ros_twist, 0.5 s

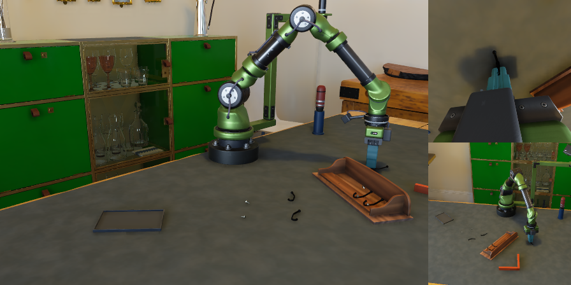R 373 225 19, 0 0 -100, 40 -92 0, 4. Camera 920 -933 443, -71 65 -29, 68 74 0

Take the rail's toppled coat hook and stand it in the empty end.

twist: {linear: {x: -0.007, y: -0.038, z: 0.091}, angular: {x: 0.00, y: 0.00, z: 0.13}}
gripper: {position: 0.000}
